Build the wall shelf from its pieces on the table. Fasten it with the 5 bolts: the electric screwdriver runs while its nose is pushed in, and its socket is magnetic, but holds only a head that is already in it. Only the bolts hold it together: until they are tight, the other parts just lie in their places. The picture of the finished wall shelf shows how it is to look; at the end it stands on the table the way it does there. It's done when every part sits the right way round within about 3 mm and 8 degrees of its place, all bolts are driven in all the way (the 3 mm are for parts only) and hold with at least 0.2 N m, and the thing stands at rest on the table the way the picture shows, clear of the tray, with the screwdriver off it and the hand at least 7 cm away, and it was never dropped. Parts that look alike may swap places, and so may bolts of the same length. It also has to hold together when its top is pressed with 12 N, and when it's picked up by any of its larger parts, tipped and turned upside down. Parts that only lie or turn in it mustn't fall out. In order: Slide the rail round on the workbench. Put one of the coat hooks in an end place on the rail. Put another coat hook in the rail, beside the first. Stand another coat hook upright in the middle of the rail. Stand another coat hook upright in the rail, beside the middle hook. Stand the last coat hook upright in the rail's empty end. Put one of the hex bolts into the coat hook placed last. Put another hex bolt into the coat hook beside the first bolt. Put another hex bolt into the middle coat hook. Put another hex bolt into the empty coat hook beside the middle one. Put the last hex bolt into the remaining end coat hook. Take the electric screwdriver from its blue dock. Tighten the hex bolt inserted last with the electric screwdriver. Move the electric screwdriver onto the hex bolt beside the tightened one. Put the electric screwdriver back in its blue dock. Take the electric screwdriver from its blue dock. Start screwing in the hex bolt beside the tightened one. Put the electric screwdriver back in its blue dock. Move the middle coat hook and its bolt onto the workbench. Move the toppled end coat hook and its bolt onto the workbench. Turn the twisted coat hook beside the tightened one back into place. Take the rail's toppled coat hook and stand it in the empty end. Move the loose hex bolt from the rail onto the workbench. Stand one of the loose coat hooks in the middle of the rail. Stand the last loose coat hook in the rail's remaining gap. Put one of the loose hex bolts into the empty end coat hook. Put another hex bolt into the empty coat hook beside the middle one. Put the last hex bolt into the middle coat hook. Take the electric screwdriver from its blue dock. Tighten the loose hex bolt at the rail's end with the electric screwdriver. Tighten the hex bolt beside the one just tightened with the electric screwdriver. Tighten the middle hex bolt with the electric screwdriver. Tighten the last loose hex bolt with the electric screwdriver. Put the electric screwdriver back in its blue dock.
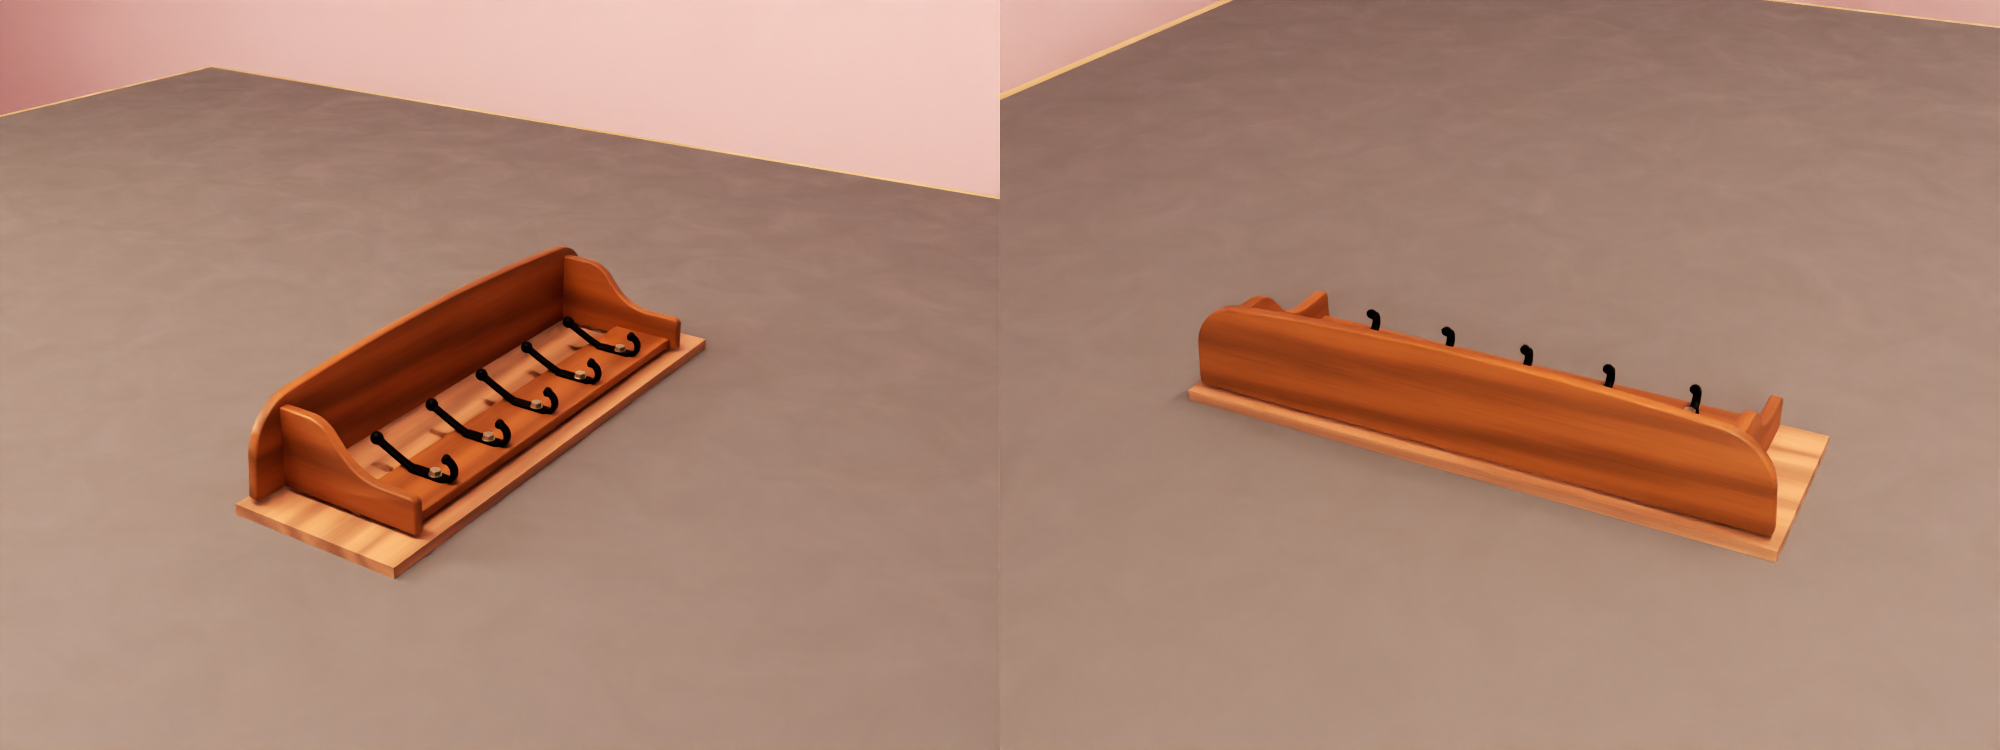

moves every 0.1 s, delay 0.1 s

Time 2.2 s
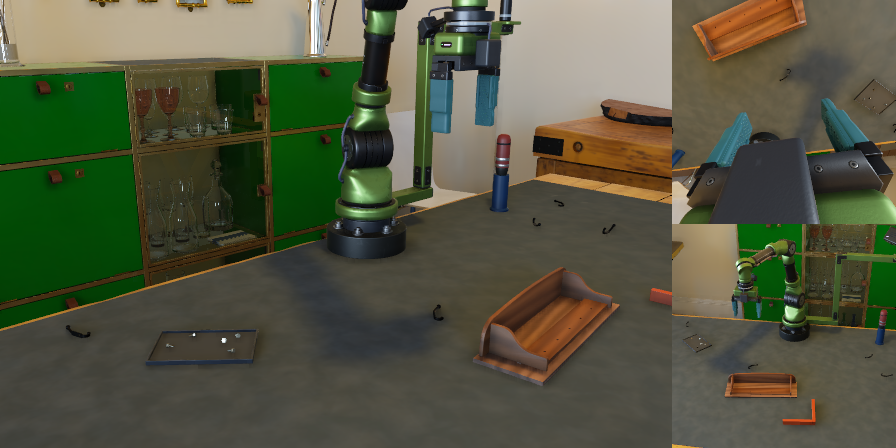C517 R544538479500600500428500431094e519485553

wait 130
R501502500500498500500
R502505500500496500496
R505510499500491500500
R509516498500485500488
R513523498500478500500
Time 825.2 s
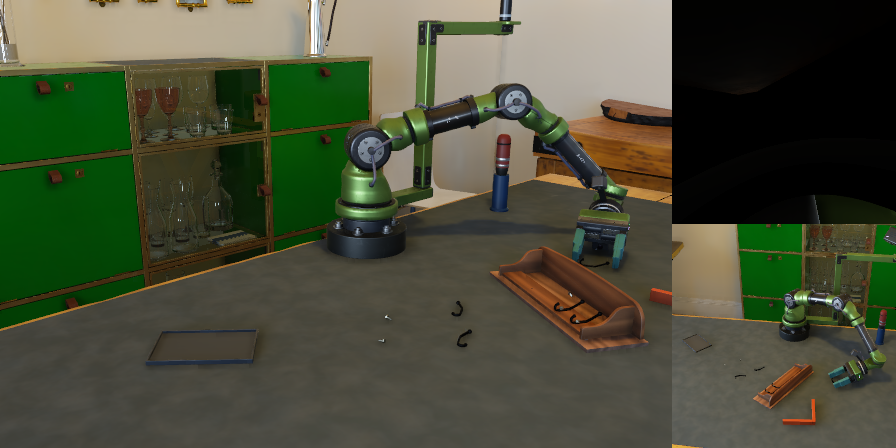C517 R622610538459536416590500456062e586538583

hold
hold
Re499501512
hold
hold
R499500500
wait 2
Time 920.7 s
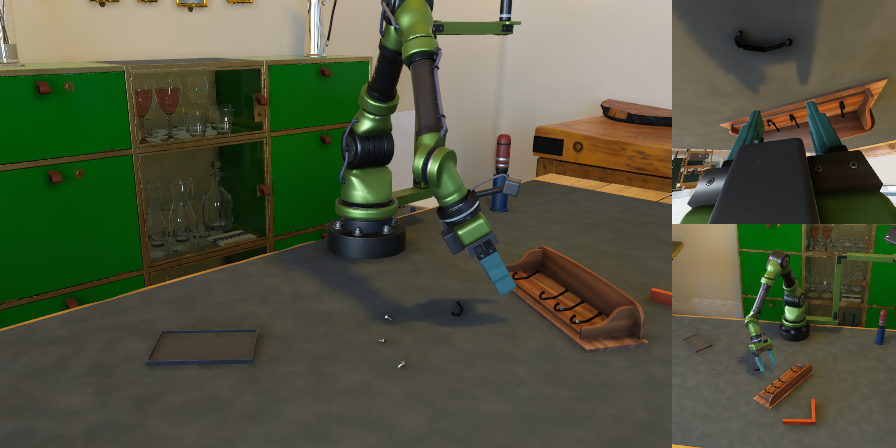C517 R564602490556583501499500600059e526492536

R476503497497509477500
R479506497497508480500
R483507497498507484500
R487508499498505488500
R492509500498503493500
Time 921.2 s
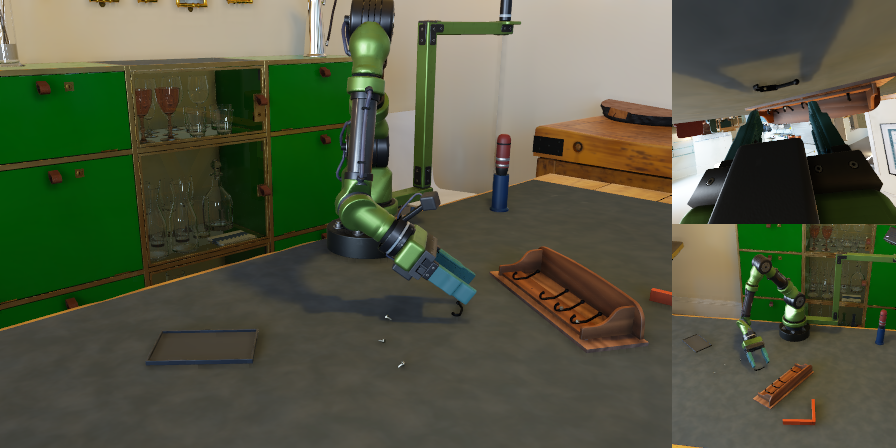C517 R553604488582555487516500599062e511500521

R496508500499502496500
R498506500
R499504501
hold
hold
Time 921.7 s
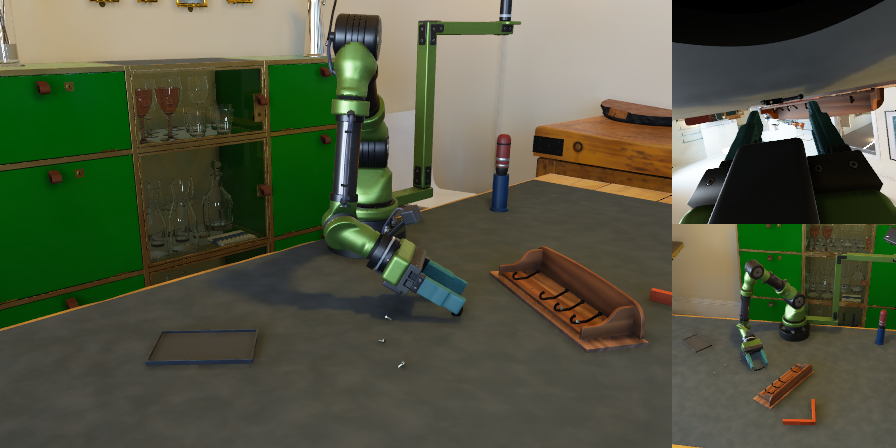C517 R549608488587546482520500598062e506506516

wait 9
R500501500
R500503499
R500505499
R500505500
R500503500
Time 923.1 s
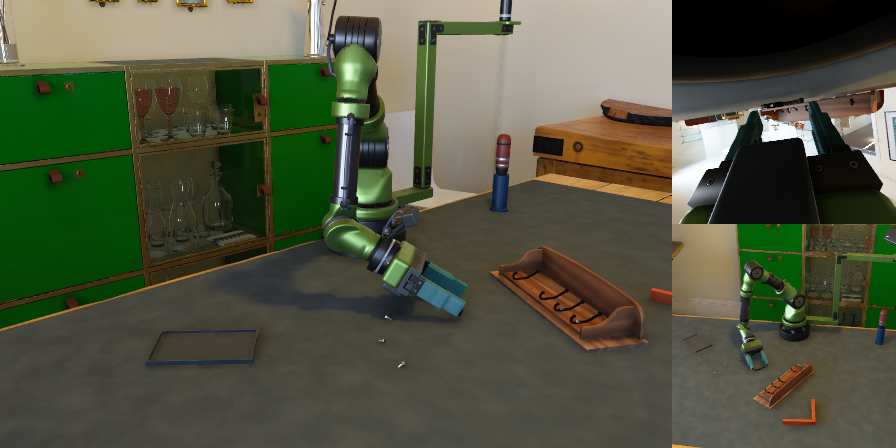C517 R550609488587546482520500598062e506507515

R500502500500500500487
hold
hold
hold
hold
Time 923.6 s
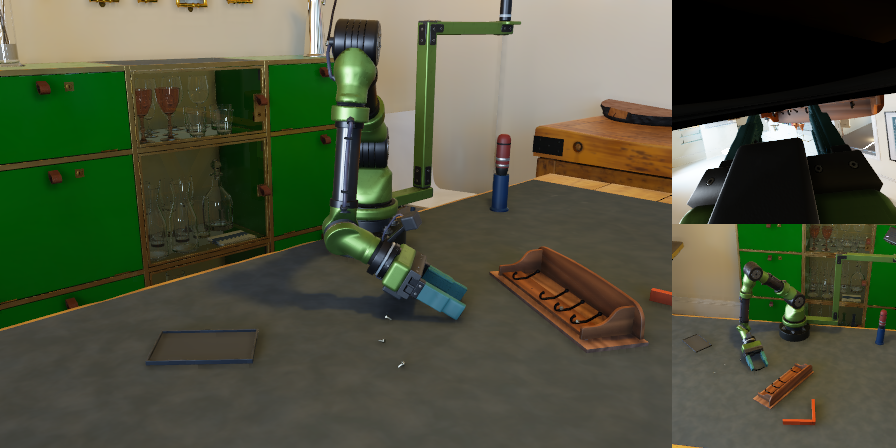C517 R550611488587546482520500598062e506508514

hold
hold
R500500500500500500495
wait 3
Re509501498
hold
hold
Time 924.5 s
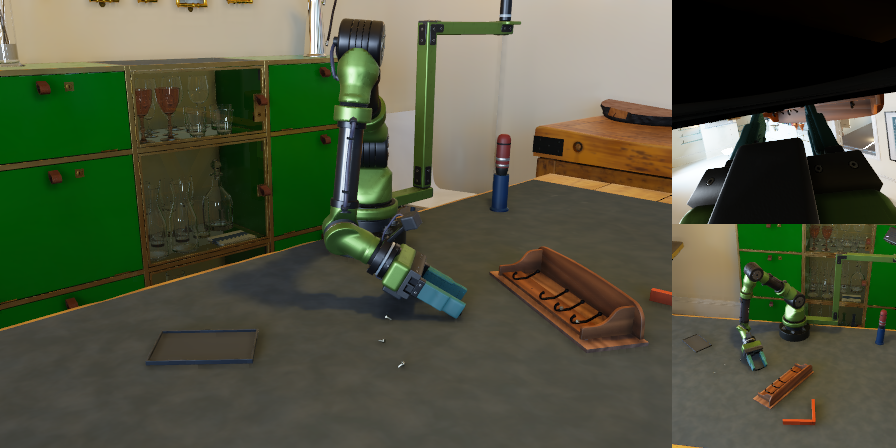C517 R549611488587546482520500598053e508508514

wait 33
R500499500
R500497500
R501493502502499501500
R503490505504497502500
R506488509507493504500
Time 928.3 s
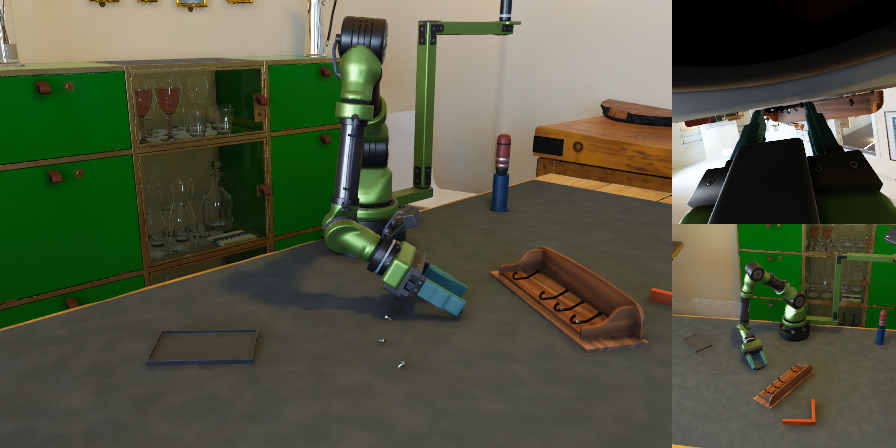C517 R550609489587547483520499598053e509506515

R508486514510490506500
R508486518514488510500
R507488521517486515500
R505491520517485520500
R501494516515486525500
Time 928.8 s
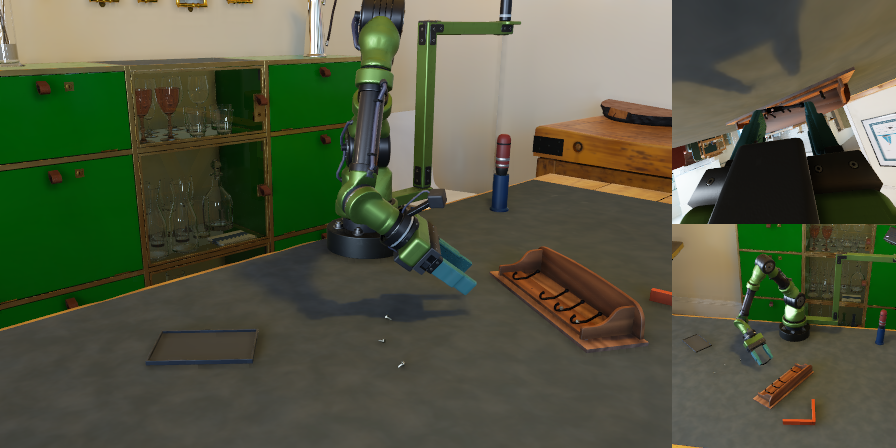C517 R553602497578562511502479598053e518497525

R497498507510489529500
R494501497505492532500
R494504486498495532500
R495506476492497531500
R499509470488500527500
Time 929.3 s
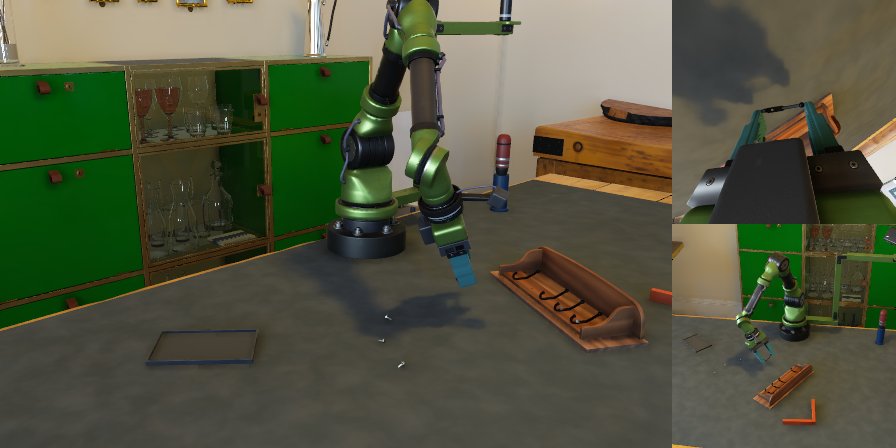C517 R552601499536587533500465594053e531494534

R502512468485501522500
R504514471485501516500
R506514475487502511500
R505513482490502507500
R503512490494501504500
